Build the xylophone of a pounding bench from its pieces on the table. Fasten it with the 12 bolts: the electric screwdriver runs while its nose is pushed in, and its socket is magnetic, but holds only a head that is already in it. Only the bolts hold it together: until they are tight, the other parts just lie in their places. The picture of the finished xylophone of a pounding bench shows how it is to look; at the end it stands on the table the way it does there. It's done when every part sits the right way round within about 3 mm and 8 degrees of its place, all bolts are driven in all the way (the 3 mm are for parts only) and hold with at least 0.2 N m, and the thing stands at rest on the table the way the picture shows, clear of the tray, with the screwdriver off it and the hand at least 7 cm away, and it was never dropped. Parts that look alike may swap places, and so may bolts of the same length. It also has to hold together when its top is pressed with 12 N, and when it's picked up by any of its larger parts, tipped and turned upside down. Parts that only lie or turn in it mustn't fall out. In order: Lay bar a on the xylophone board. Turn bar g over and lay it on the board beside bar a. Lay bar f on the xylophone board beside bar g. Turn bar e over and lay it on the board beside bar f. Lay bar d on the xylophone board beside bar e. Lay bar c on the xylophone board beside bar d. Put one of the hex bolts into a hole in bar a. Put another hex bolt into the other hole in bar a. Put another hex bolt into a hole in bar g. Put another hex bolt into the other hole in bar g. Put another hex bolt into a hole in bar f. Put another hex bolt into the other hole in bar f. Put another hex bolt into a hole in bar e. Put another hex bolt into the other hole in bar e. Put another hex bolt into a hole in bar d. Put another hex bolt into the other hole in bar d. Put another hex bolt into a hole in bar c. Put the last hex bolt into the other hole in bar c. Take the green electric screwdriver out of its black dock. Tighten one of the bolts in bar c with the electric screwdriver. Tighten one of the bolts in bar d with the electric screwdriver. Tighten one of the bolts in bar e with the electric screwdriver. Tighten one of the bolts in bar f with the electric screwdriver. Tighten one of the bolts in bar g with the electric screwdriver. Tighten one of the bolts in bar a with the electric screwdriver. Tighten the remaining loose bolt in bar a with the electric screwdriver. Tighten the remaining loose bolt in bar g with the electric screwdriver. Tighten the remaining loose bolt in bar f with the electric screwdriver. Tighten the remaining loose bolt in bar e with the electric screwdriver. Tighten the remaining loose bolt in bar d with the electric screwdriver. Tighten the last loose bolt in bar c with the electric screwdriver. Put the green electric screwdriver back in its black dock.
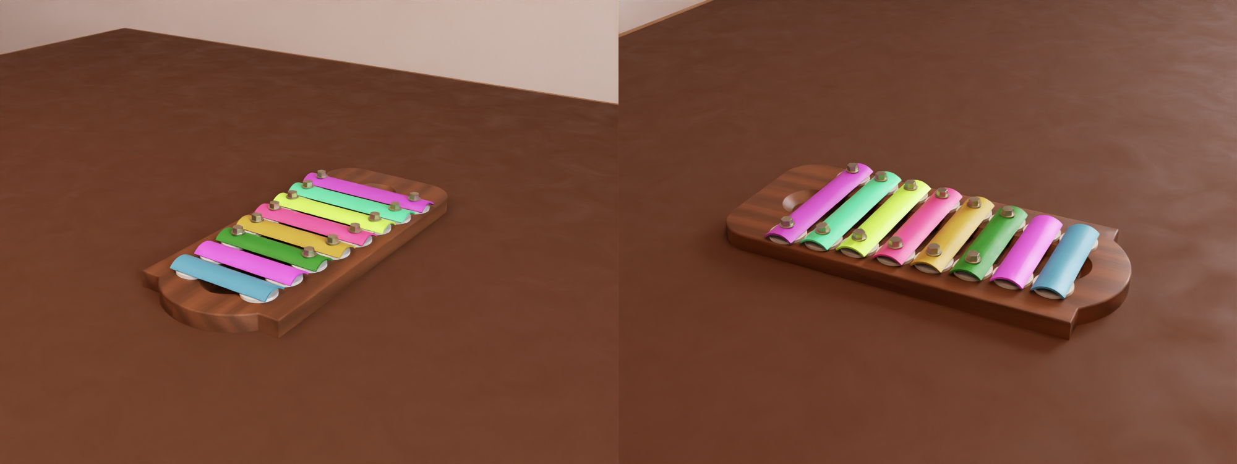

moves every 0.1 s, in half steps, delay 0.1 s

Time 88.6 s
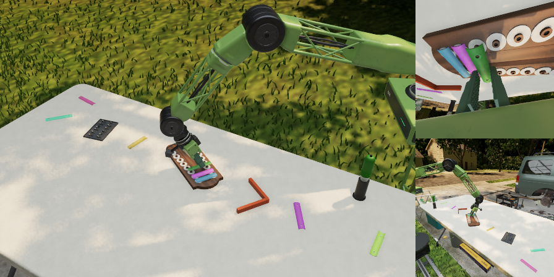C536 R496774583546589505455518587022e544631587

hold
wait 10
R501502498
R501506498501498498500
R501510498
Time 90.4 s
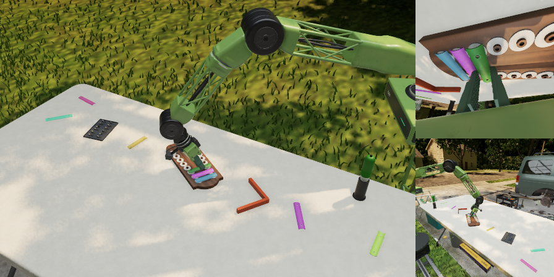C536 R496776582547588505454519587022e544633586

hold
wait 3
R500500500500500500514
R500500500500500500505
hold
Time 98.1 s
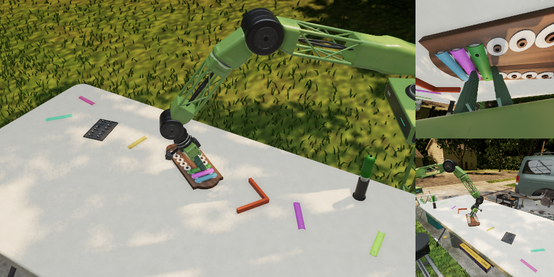C536 R496776582547588505454519587028e544632586

R484456506500492506500
R462452517499486512500
R436466528498482516500
R415482537497480518500
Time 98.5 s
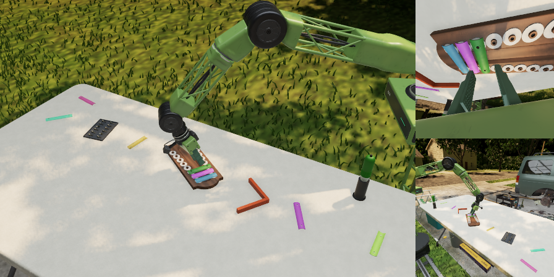C536 R490767584540591508447516583041e545625588

R404498540497478518500
R400502539497478518500
R403502537497478520500
R406504538497478520500
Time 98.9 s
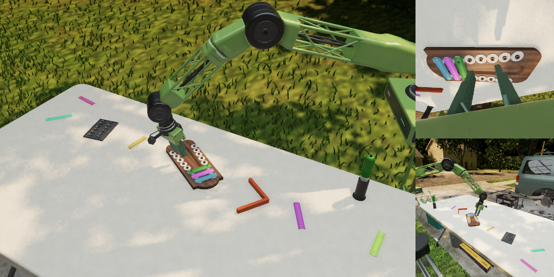C536 R469765593526596511432510573040e543633593

R415502537499480518500
R426502529500482516500
R443504519498486514500
R458504515497490510500
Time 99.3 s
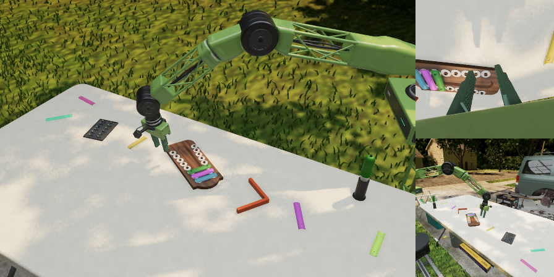C536 R452766600514598513422503563041e541639596

R476504510
R491504504
R498500499501500502500
R500498500
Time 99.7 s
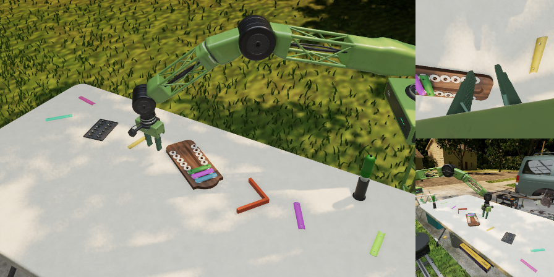C536 R446766602509599512420500560041e540643598

hold
hold
B503498499
B512494497
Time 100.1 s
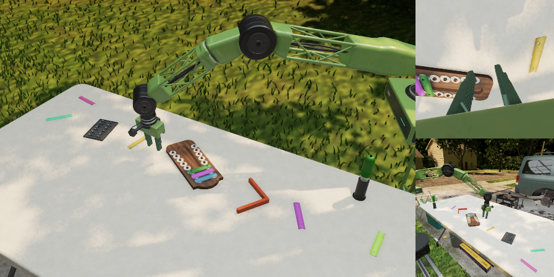C536 R446766602508599513420499560041e540642598

B526488493
B538483490
B544481488
B541482489
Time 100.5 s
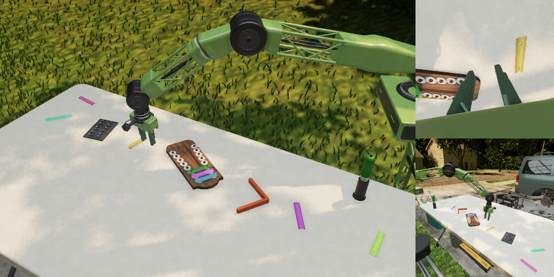C536 R434766616508599512421499561041e526642611

B531486492
B516493496
hold
hold
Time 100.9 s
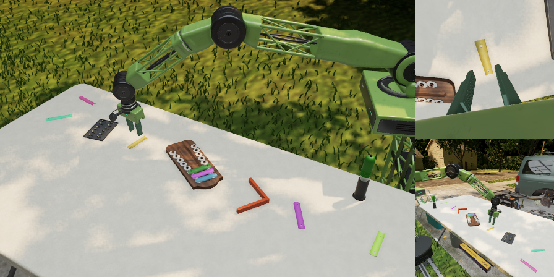C536 R423766628509599512422499563041e518642619

hold
hold
hold
hold
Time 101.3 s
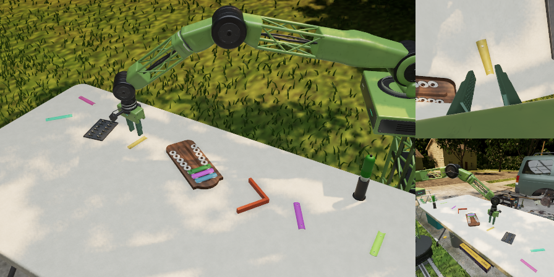C536 R424766628509599512422499563041e518642619

hold
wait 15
R500502500495500503500
R501506502490500508500
R503508505484500512500
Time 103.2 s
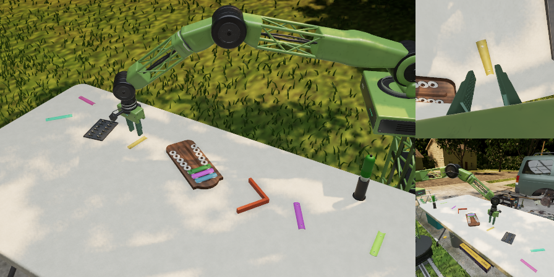C536 R424767628507599510422499563041e518640621

R503510503479500517500
R503512505476500520500
R504510507474500520490
R502512507473500522500
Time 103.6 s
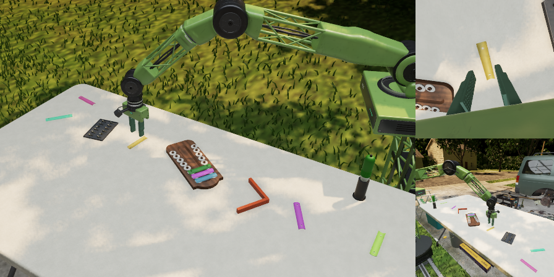C536 R425769629494600494422499563041e520633629

R500512506473500524500
R500512508473500522500
R500512506474500520500
R501512504476500518500
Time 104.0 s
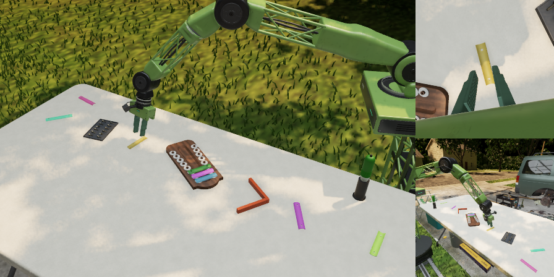C536 R425772630480595477423499563031e522630636

R501510504479498515500
R501512502487500511500
R501512502492500506500
R502512501495500503500
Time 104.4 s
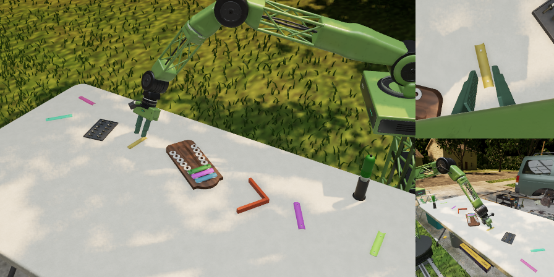C536 R425775631469588464423499564031e522632643

R499512502
R500510500
R500506500
R500504500
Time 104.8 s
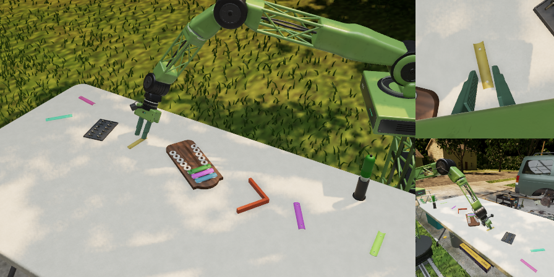C536 R425777631468587462423499563031e522634644

hold
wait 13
R500502500
R501508498
R501512498
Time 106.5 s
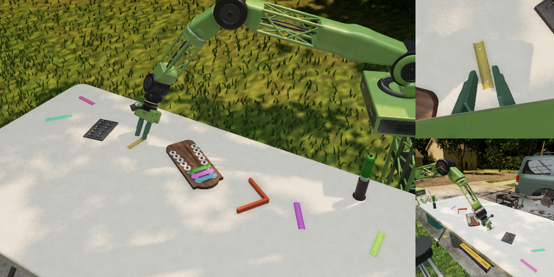C536 R425777631468587462423499563031e522634643

R501510498
R500506500
R500504500
R502504501
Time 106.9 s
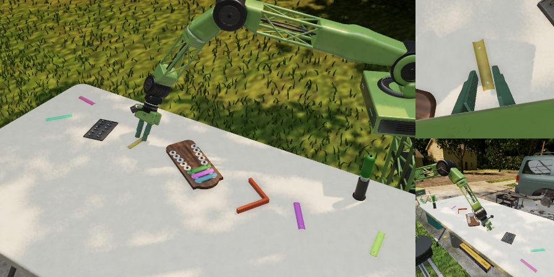C536 R425779631468587462423499563031e521636643

hold
hold
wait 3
R498502501
hold
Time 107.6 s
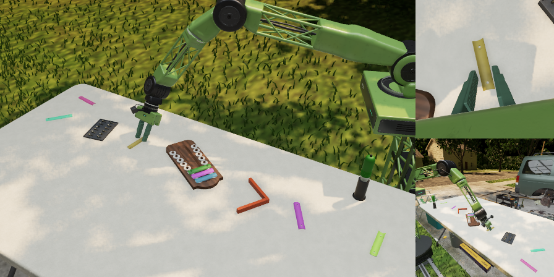C536 R425780631468587462423499563031e521637643

hold
hold
hold
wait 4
R500500500500500500486
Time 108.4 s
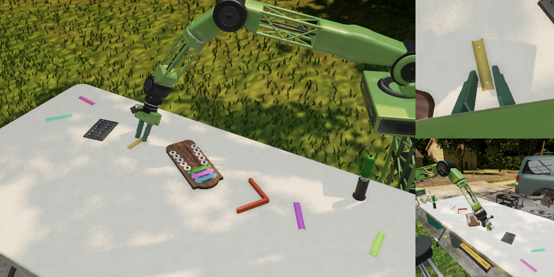C536 R425780631468587462423499563031e521637643

hold
hold
hold
R500500500500500500493
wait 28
R500496500
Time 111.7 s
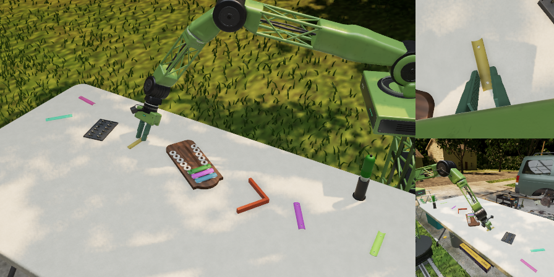C536 R425780631468587462423499563022e521637644

R501484498
R502472499504498499500
R501464502511496497500
R501460504519494493500
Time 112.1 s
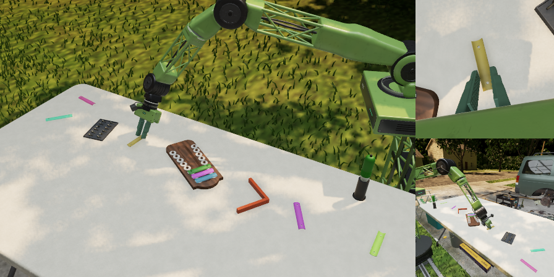C536 R425776631469588464422498563022e522634643

R503454505524492490500
R509452507528490489500
R523450513532490488500
R540454513534490489500
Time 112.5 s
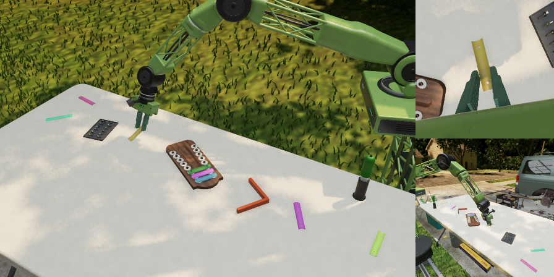C536 R428764633479596482417492555022e524621635

R550464514535490487500
R553476517535490487500
R555482517535488487500
R559484518537488487500
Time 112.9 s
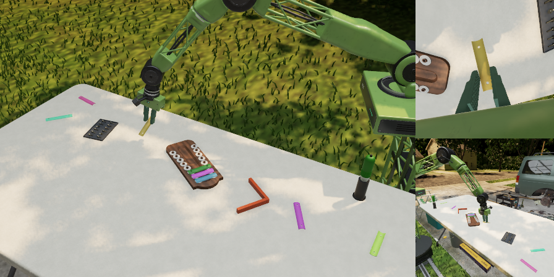C536 R439758636488599506412487545022e528611628

R559486520537490487500
R557488520535490487500
R558486522535490487500
R559484520535490487500
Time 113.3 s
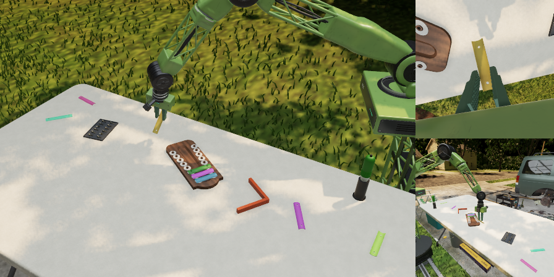C536 R452755641495595530407484534022e530604620

R557484520535490487500
R554484521537490487500
R555482517537488487500
R556482515535488487500
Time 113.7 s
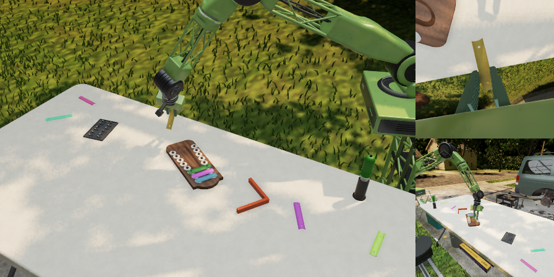C536 R464751645500584554403486522022e532602613

R557482518535490487500
R559482520535490487500
R557480520535490487500
R555478519535490487500
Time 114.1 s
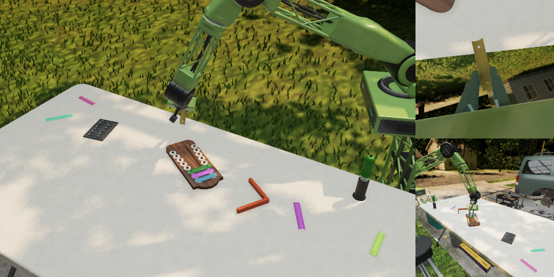C536 R477746649502568573401491511022e532601606

R548482513532492488500
R540486511527494491500
R530490510521494493500
R521494508514496495500
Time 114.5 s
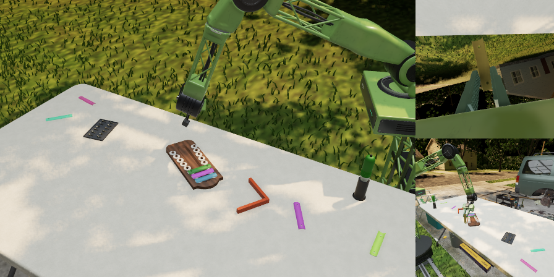C536 R486743652501552585400496504022e532603602

hold
hold
hold
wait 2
B497501506
